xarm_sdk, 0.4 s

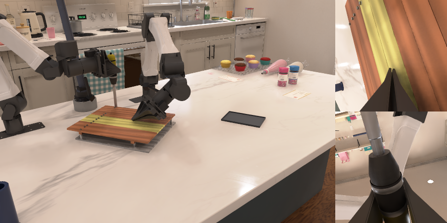R 172 78 949, -8 100 3, -100 -8 0, 31. L 353 44 814, -20 -77 -61, 16 59 -79, 2. Camera 1176 -420 1209, -75 55 -37, 60 80 -3
right.set_servo_cartesian([171.9, 77.6, 949.4, 2.1, 88.4, 96.9])
right.set_gripper_position(357)
left.set_servo_cartesian([352.8, 43.8, 813.9, -127.8, 0.2, 165.3])
left.set_gripper_position(19)

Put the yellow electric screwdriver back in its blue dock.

right.set_servo_cartesian([171.5, 80.3, 963.9, -26.3, 86.6, 68.9])
right.set_gripper_position(243)
left.set_servo_cartesian([352.8, 44.0, 814.0, -127.9, 0.2, 165.3])
